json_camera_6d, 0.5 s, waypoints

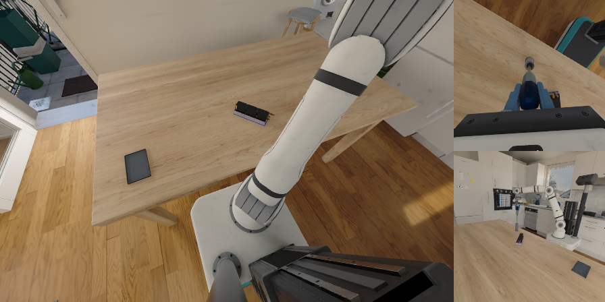R 436 -297 565, 1 51 86, -58 71 -41, 29. Base. Camera 1391, 0 -51 -86
{"arm": {"position": [0.436, -0.297, 0.565], "rotation": [0.818, 0.488, -0.304, -0.575, 0.705, -0.414], "gripper": 0.029}, "base": [0.000, 0.000, 0.000]}

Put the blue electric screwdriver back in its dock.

{"arm": {"position": [0.436, -0.262, 0.621], "rotation": [0.818, 0.488, -0.304, -0.575, 0.705, -0.414], "gripper": 0.000}, "base": [0.000, 0.000, 0.000]}
